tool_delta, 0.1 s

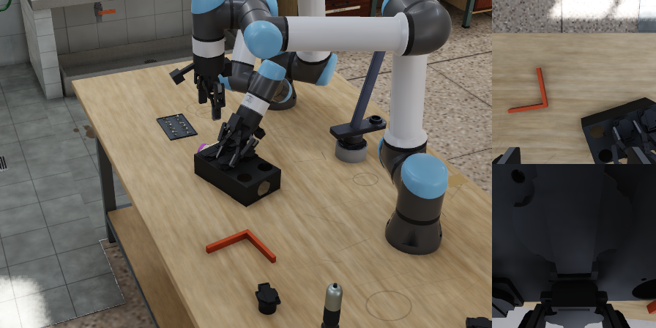R -31 1081 1670, -45 79 -43, 68 -1 -73, 49. L -76 821 1491, 0 100 0, -41 0 91, 85. Camera 1946, 1 55 83, 100 -2 0

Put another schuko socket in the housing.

R504499505501500500486 L500500500
